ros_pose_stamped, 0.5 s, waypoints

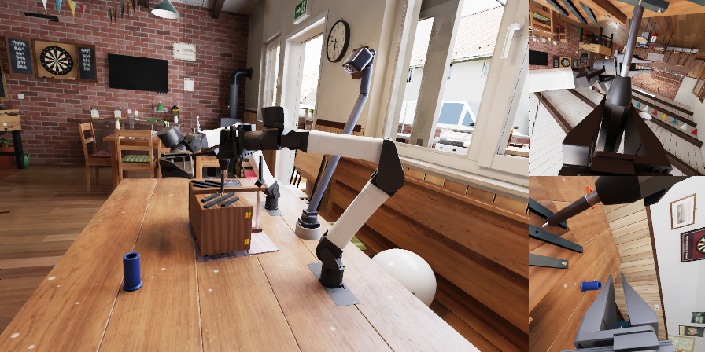R 456 64 264, 2 97 -25, 12 25 96, 14. L 358 68 325, 77 -62 -14, 62 78 0, 34. Camera 474 923 483, -28 -93 -24, -96 27 7
right_pose: {position: {x: 0.4558, y: 0.0641, z: 0.2636}, orientation: {x: -0.056, y: -0.789, z: -0.612, w: 0.030}}
right_gripper: {position: 0.0144}
left_pose: {position: {x: 0.3578, y: 0.0681, z: 0.3248}, orientation: {x: 0.248, y: 0.713, z: -0.217, w: 0.619}}
left_gripper: {position: 0.0342}

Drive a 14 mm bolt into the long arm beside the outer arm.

right_pose: {position: {x: 0.4556, y: 0.0636, z: 0.2642}, orientation: {x: -0.057, y: -0.789, z: -0.612, w: 0.030}}
left_pose: {position: {x: 0.3601, y: 0.0657, z: 0.3207}, orientation: {x: 0.251, y: 0.718, z: -0.214, w: 0.613}}
left_gripper: {position: 0.0234}
